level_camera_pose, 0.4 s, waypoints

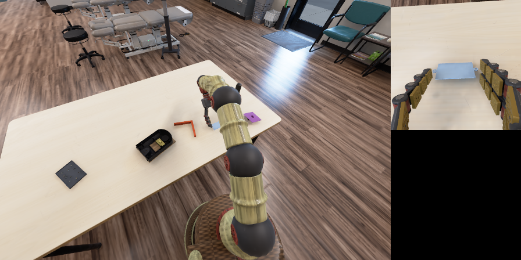R 141 760 618, 32 76 -56, -87 0 -49, 84. Base. Camera 793, 0 81 59, 100 0 0
R535690405532576444413500451084 B500500500

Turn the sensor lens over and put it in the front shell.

R535690404532576444413501451063
